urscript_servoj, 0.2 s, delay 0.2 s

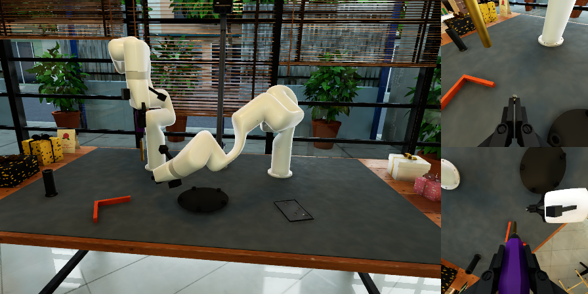R joints 54 -25 -34 119 -14 82 -105, 427 -257 333, 0 0 -100, 77 64 -1, 29. L joints 6 57 45 82 24 58 -115, 459 -180 113, -54 -64 -54, -72 69 -9, 2. Camera 1378 136 528, -95 -9 -29, -10 100 2
servoj([0.9355, -0.4374, -0.5860, 2.0822, -0.2407, 1.4398, -1.8365]) # right
rq_move(171) # right
servoj([0.1005, 0.9944, 0.7794, 1.4297, 0.4268, 1.0208, -2.0075]) # left
rq_move(250) # left

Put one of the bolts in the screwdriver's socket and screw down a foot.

servoj([0.9357, -0.4367, -0.5859, 2.0794, -0.2400, 1.4424, -1.8369]) # right
rq_move(254) # right
servoj([0.0793, 1.1731, 0.8628, 1.3025, 0.5466, 1.1201, -2.0158]) # left
rq_move(255) # left
